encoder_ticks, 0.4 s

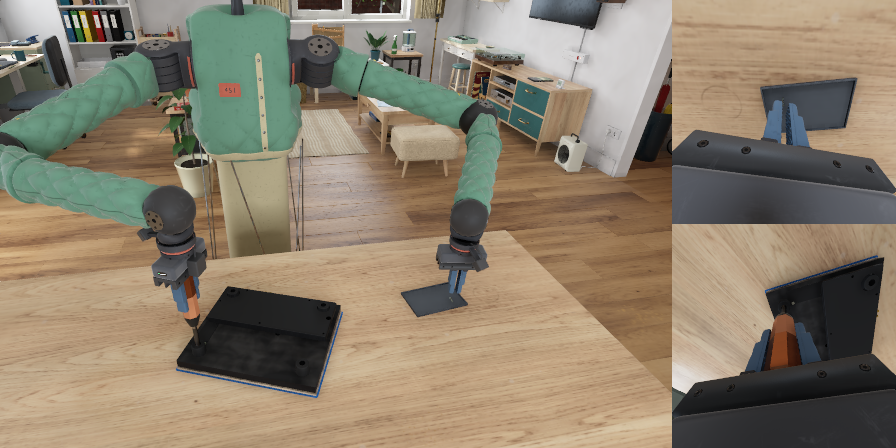R joints 76 38 -82 96 -101 91 -6, 814 -141 177, -1 -1 -100, -90 44 0, 31. L joints 54 65 -68 98 74 -81 20, 735 492 54, -1 0 -100, -19 -98 0, 8. Torso joints 707. Base. Camera 1530 20 758, -84 17 -51, 19 98 1
2914,2476,1115,3142,902,3083,1977,31,2666,2786,1271,3164,2891,1126,2279,8,707,0,0,2048

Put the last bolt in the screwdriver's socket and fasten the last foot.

2911,2477,1113,3143,898,3079,1977,0,2644,2776,1274,3148,2876,1143,2394,8,706,0,0,2048
